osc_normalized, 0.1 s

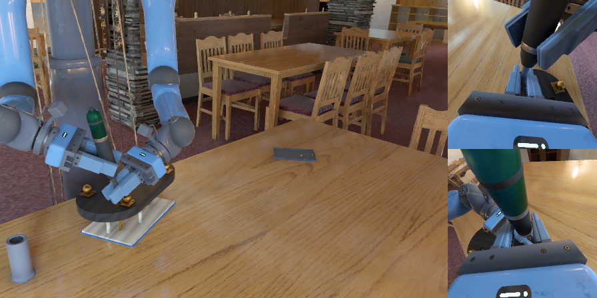R 528 -128 211, 45 80 -40, 83 -54 -15, 38. L 525 -133 136, 21 -88 -43, -97 -24 3, 14. Base. Camera 1292 -403 573, -74 55 -38, 58 81 3

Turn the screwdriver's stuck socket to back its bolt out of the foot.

[0.005, -0.004, 0.000, 0.013, 0.013, -0.001, 0.21, 0.001, 0.002, -0.001, 0.004, -0.019, 0.058, 0.99, 0.000, 0.000, 0.000]
